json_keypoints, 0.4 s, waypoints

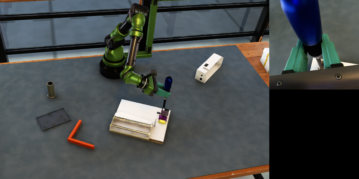R 410 182 176, 15 88 -45, 99 -17 0, 29. Camera 1477 -307 1243, -70 21 -68, 23 97 7
{"arm": {"points": [391.8, 76.2, 229.7, 386.1, 185.8, 175.4, 434.5, 177.5, 175.7]}}

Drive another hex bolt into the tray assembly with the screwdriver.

{"arm": {"points": [391.9, 77.4, 222.7, 400.4, 184.7, 168.6, 420.4, 181.2, 168.7]}}
